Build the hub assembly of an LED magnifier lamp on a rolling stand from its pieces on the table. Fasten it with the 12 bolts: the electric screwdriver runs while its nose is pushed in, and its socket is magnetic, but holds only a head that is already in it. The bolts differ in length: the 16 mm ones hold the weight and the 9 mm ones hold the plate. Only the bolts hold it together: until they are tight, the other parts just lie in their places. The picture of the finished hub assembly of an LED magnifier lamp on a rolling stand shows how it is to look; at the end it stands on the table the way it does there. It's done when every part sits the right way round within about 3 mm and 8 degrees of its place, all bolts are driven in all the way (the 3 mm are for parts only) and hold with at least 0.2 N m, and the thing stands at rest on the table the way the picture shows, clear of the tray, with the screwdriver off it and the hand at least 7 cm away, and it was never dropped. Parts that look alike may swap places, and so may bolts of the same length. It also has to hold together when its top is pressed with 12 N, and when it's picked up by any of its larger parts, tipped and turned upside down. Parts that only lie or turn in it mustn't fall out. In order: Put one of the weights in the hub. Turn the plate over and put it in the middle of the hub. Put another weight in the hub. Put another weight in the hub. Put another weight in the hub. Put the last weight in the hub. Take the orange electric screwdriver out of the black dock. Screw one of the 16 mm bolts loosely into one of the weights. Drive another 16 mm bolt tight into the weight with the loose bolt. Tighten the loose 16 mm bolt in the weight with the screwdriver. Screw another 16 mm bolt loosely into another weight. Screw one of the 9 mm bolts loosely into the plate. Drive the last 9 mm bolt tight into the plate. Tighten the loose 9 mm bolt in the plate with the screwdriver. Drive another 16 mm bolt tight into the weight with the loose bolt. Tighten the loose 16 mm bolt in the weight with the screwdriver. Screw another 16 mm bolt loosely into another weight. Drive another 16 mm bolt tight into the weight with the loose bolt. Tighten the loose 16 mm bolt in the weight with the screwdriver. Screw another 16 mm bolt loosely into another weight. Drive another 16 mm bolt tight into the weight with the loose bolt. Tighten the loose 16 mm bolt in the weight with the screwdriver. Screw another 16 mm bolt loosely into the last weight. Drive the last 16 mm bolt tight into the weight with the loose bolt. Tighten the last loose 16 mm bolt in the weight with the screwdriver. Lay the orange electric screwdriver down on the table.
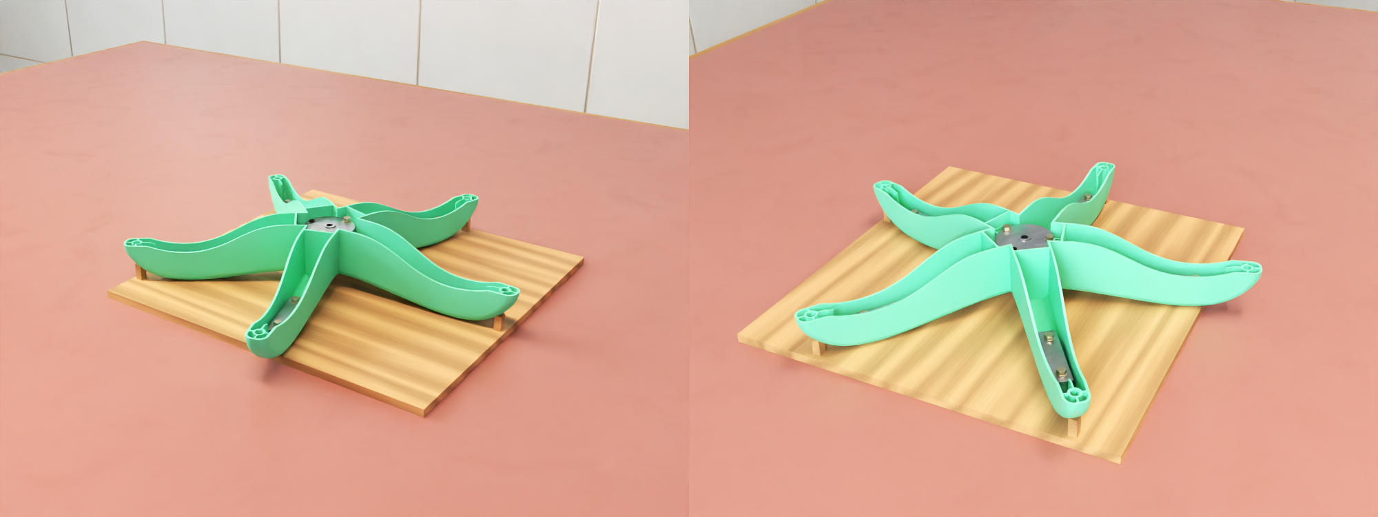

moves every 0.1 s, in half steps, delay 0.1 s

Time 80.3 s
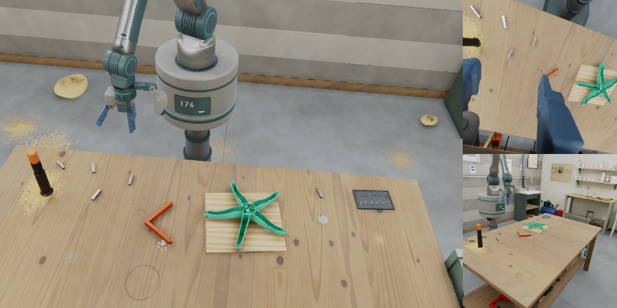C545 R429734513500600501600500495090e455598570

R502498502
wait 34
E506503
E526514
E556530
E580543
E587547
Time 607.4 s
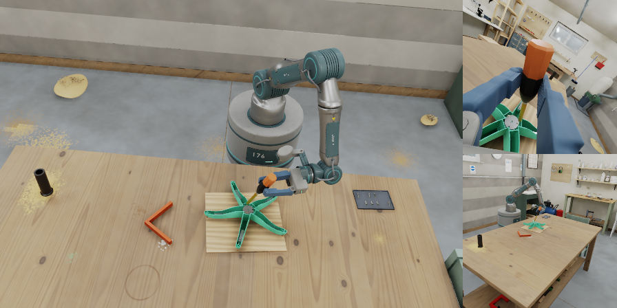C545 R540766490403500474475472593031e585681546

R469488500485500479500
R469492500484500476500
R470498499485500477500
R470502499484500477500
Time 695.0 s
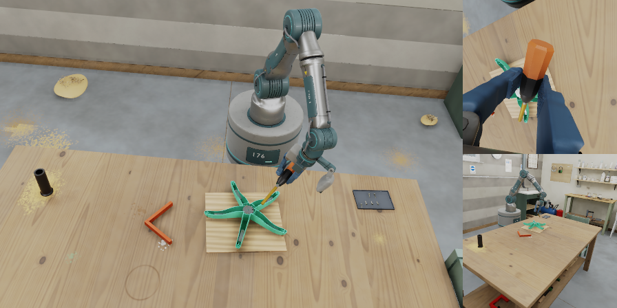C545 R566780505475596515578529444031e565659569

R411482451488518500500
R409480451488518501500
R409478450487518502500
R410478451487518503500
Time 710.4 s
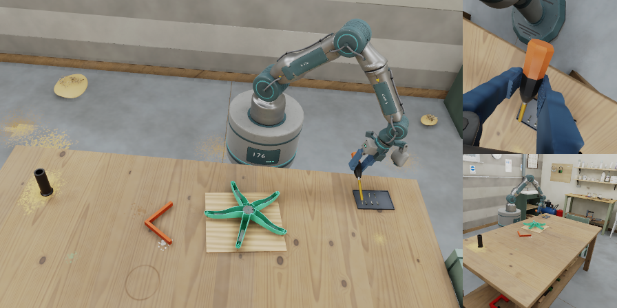C545 R648805549469595503595530512031e613673580

R434454501504482511500
R418456497505478514500
R408456494505474516500
R400458493506474519500
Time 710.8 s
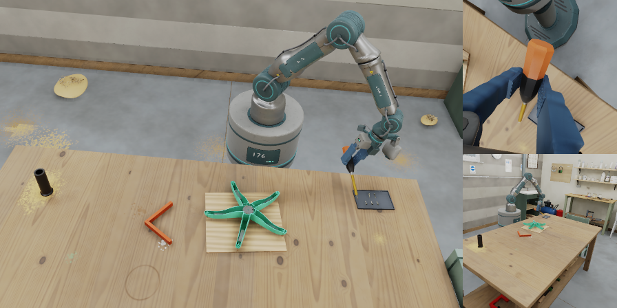C545 R636797548463593502590536524031e605667583

R398458494507474520500
R399458493508476520500
R397456491509476521500
R399456489509476520500
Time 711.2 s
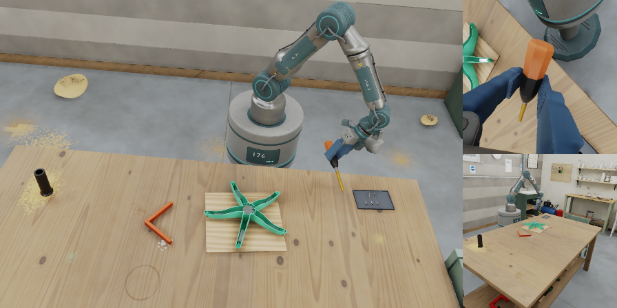C545 R618790547453588499581543540031e596661585

R400456487510476521500
R402458487512476521500
R403458486512478523500
R403458483513478522500
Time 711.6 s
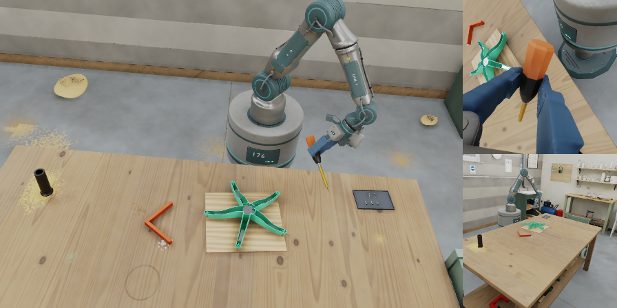C545 R595781544441581496564550558031e586656587

R401458479513480524500
R400458477515480524500
R401458473517480525500
R404458473519482526500
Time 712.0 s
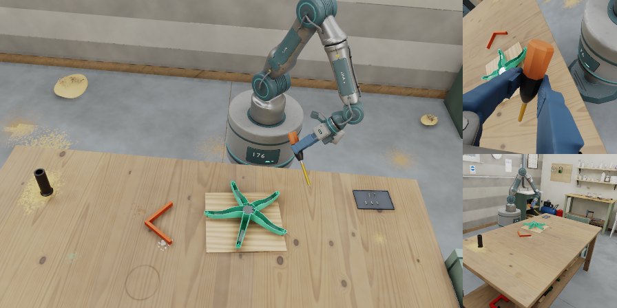C545 R575773539430571494547551572031e579654588

R406458474521484527500
R412460470523484528500
R416466465525486526500
R421470465526488526500
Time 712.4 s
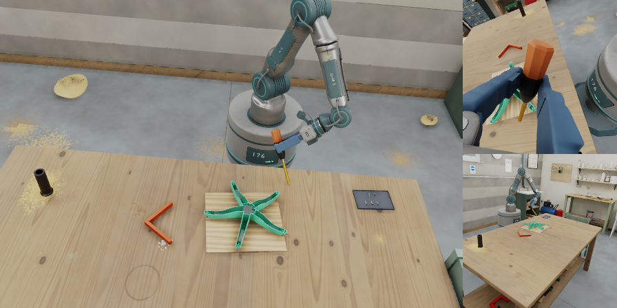C545 R556765533419559496529545584031e574653586

R423474464527488526500
R428480464528490526500
R431484465528492524500
R435490464530492522500
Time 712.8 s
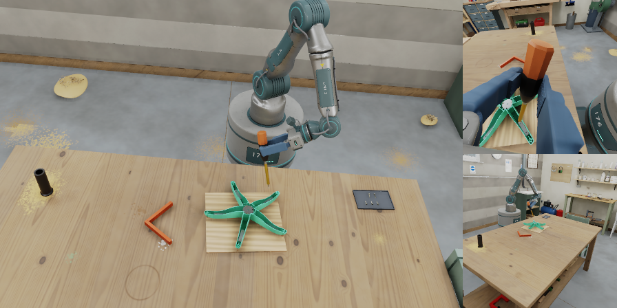C545 R540761526411545500515531594031e573656578

R441494466530492520500
R450504467526494519500
R460512470523494516500
R467518475519496512500
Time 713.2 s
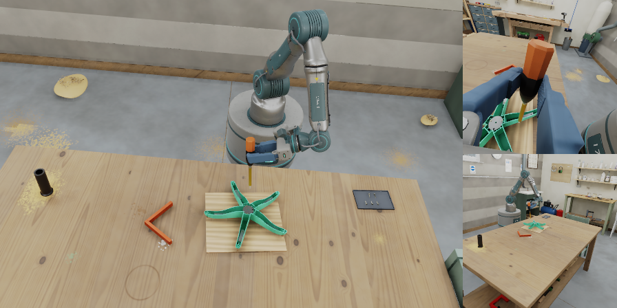C545 R528760519405532504508512599031e572661567

R474520482514498510500
R482524488509498505500
R491524493504498504500
R496514498
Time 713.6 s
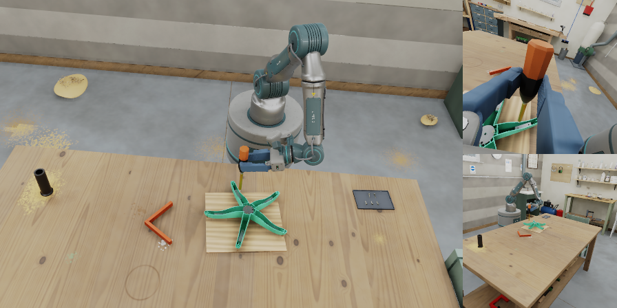C545 R522765514403524505506501600031e572667557

hold
hold
hold
hold
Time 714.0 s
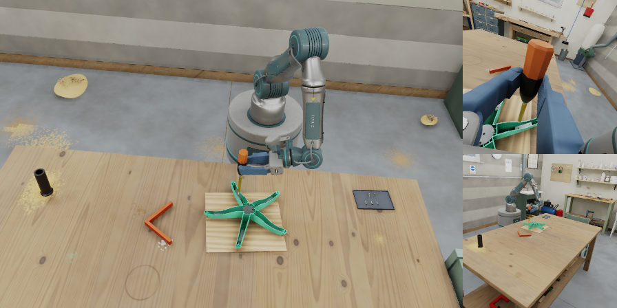C545 R522767514403524505505501600031e572669555

hold
hold
hold
hold
hold
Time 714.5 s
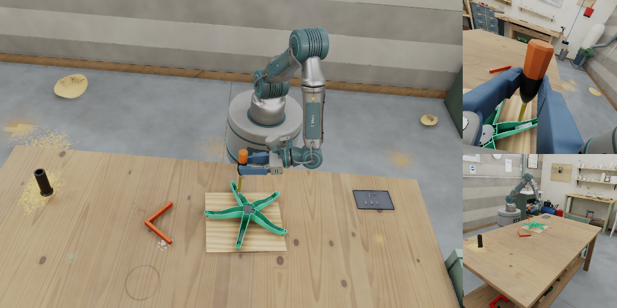C545 R522767514403524505505501600031e572669555

hold
hold
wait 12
R502498502
R506500504
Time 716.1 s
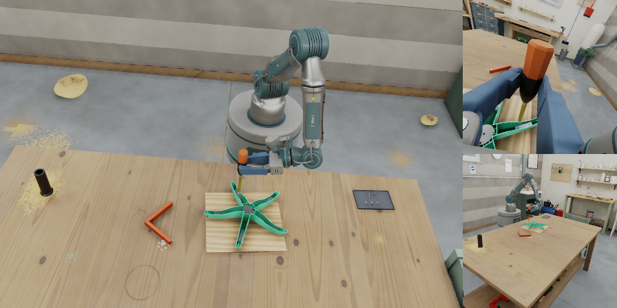C545 R522767514403524505505501600031e572669555

R510502503
R508504504
R504508502
R500510502
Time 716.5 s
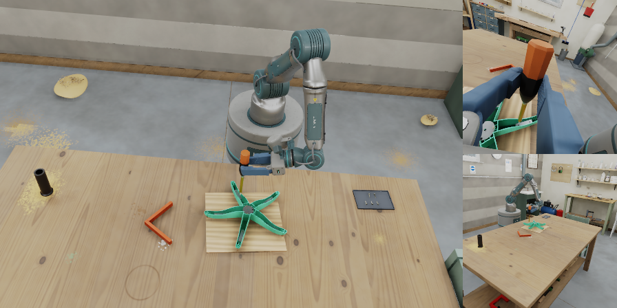C545 R524768514403524505505501600031e573669555

R498510502
R498508502
R498508502
R500506502
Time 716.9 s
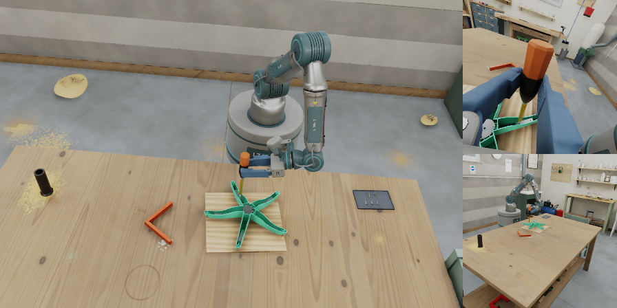C545 R524771514403524505505501600031e574671553

R500506502
R498504502
R498504502
R498502504
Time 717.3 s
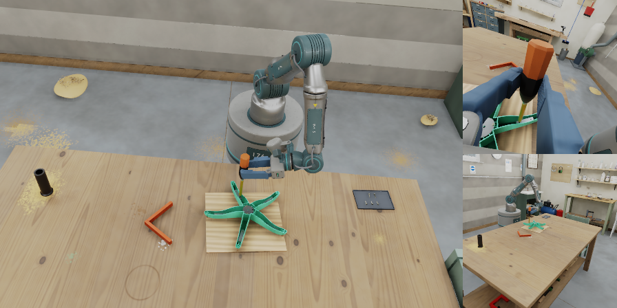C545 R524772514403524505505501600031e574672552

R500502502
hold
hold
R498498502
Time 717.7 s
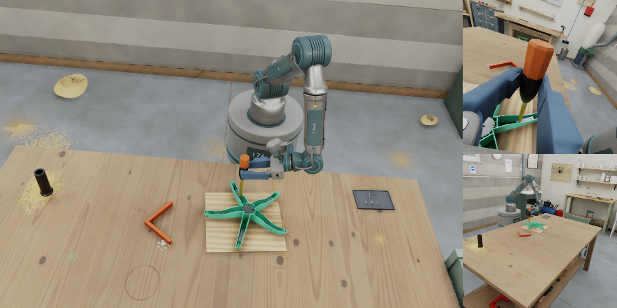C545 R524773514403524505505501600031e574673551

hold
R498500502
hold
R500500502
R500500502
R498500502
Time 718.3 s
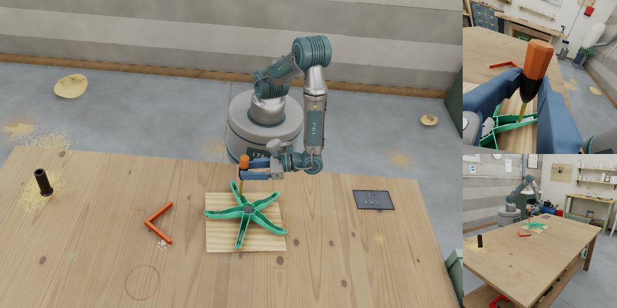C545 R524774514403524505505501600031e574673551

R496500502
hold
R496498502
hold
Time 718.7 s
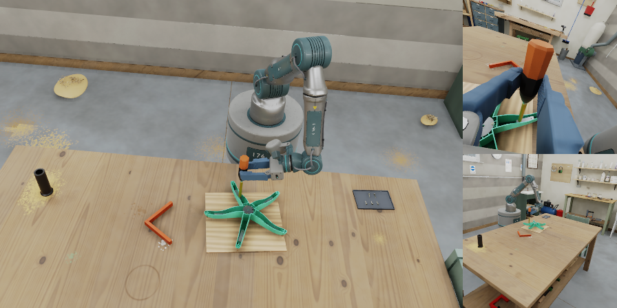C545 R523774514403524505505501600031e574673550

R498500502
hold
R500500502
R500500502
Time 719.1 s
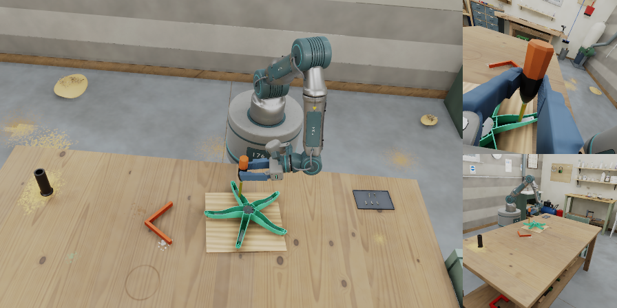C545 R523775514403524505505501600031e574674550

R500502502
hold
R498498502
hold
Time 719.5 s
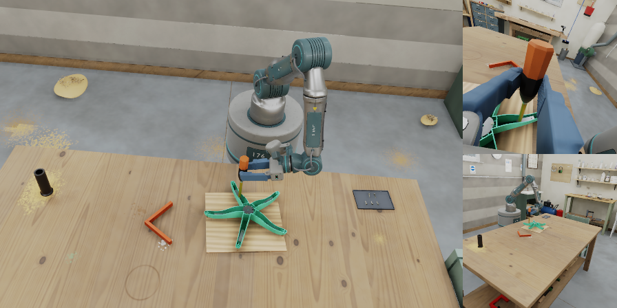C545 R523775514403523505505501600031e575674549

R498498502
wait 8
R498498504
R498498506
hold
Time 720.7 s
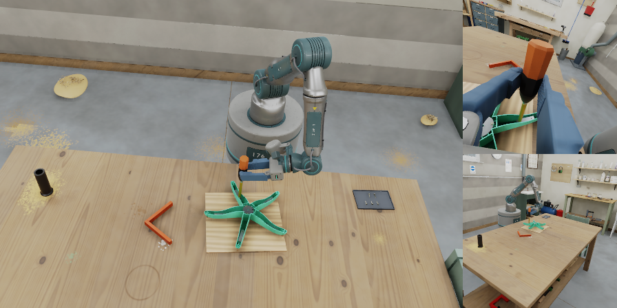C545 R523775514403524505505501600031e574674550

hold
hold
R500498502
R500500500
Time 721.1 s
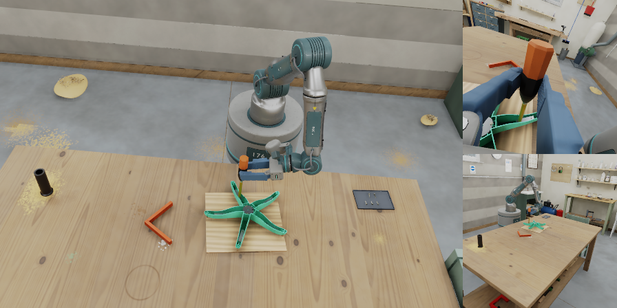C545 R523775514403524505505501600031e574674550

hold
R498500502
hold
hold
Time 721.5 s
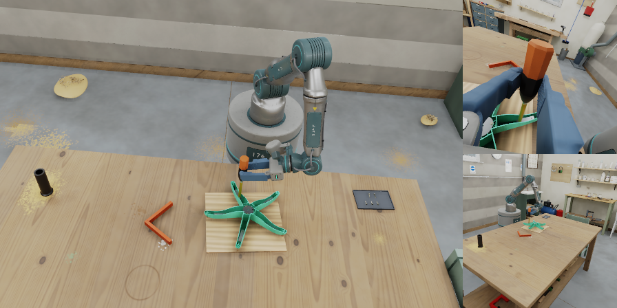C545 R523775514403523505505501600031e575674549

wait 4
R498502502
hold
R498504502
hold
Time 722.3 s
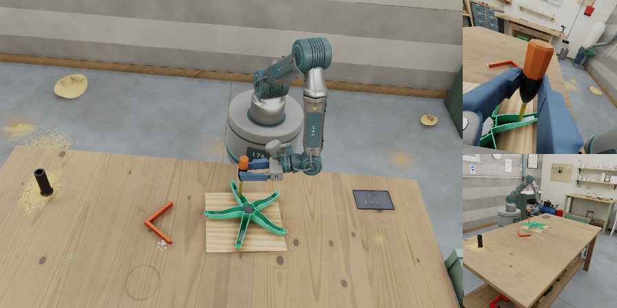C545 R523775514403523505505501600031e575674549

hold
hold
hold
R500502500
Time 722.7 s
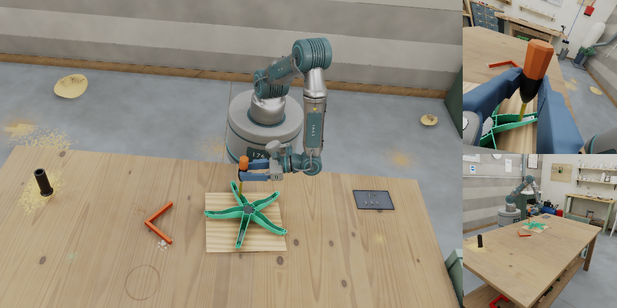C545 R523776514403523505505501600031e575674549

hold
hold
hold
hold
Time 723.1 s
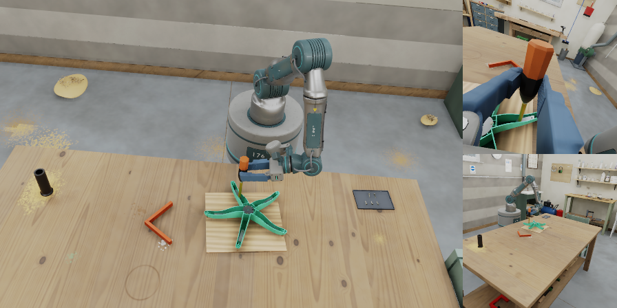C545 R523776514403523505505501600031e575675549

hold
hold
hold
R498502502
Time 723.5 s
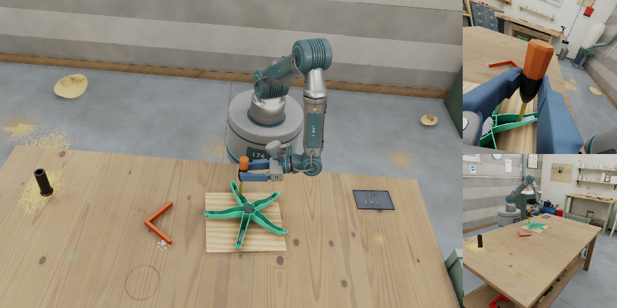C545 R523776514403523505505501600031e575675549

hold
hold
R498502502
hold
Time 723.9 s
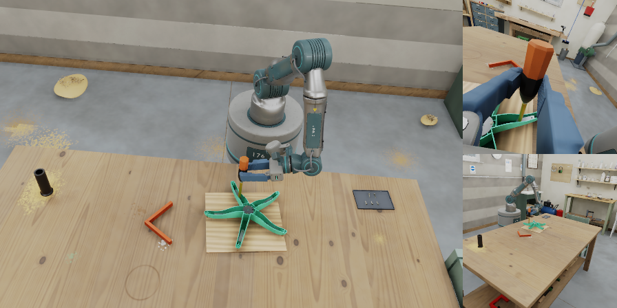C545 R523776514403523505505501600031e575675549

R498504502
hold
hold
hold
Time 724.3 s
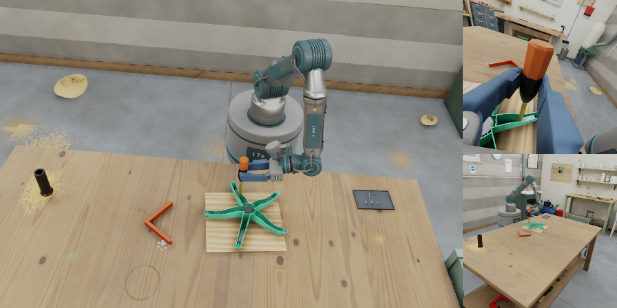C545 R523776514403523505505501600031e575675549

hold
hold
hold
hold
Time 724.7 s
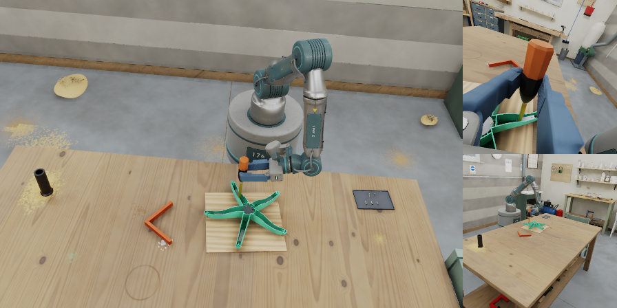C545 R523776514403523505505501600031e575675549

R500502502
hold
hold
hold
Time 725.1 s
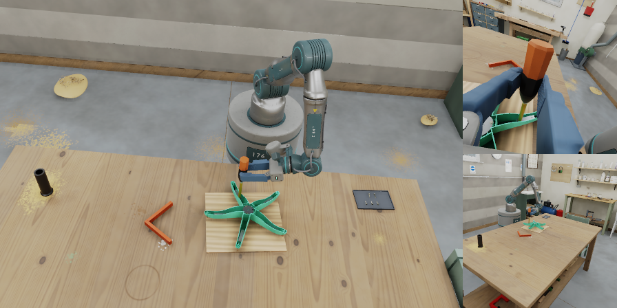C545 R523776514403523505505501600031e575675548

hold
hold
hold
hold
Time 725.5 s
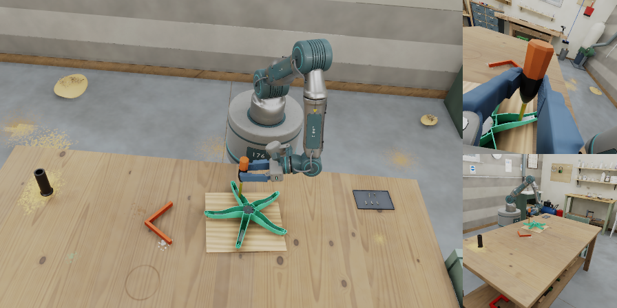C545 R523776514403523505505501600031e575675548

hold
hold
hold
hold
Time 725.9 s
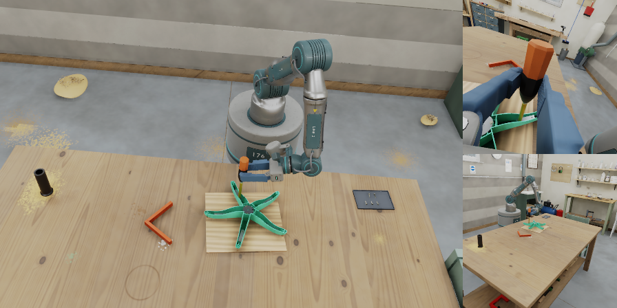C545 R523776514403523505505501600031e575675548

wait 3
R498500502
R500498498504500500500
R503498488512500503500
R509498477522500507500
R513500470528500509500
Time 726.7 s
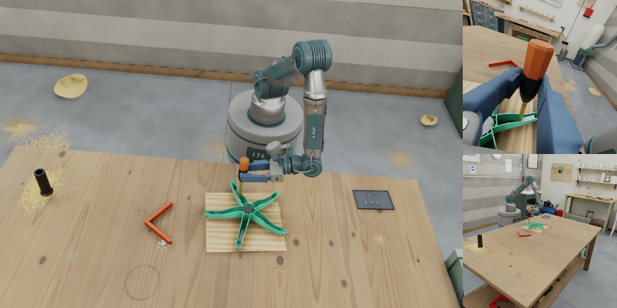C545 R524776513403522506505498600031e575676548

R516500469531500512500
R514502470531498510500
R513504472529498509500
R510504478523500506500
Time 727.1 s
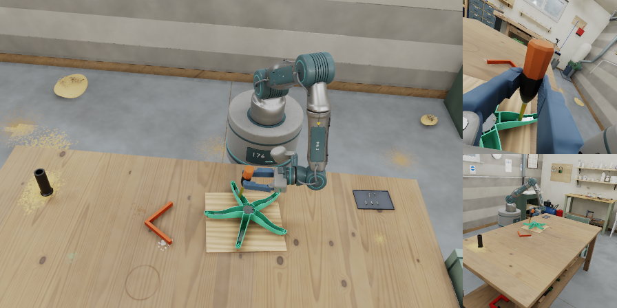C545 R527776506401512510507479597031e578684541

R505502483518500504500
R502498492
R498492499
R499484502
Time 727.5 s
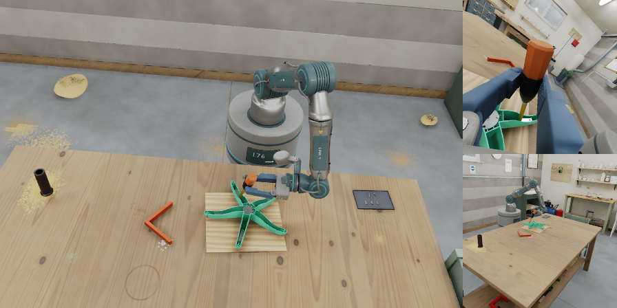C545 R528776502401506510508468594031e579688537

R501474498
R499468497
R499474497
R498484499
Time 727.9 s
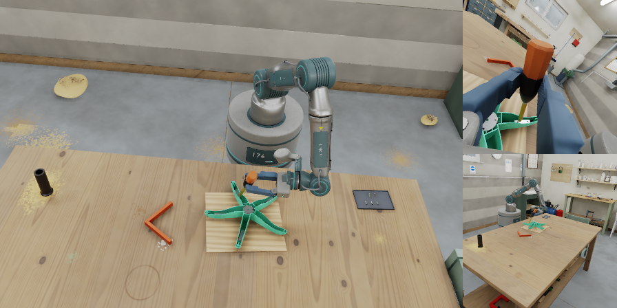C545 R529773501401507510507467594031e579685540

hold
hold
R498498503
hold
hold
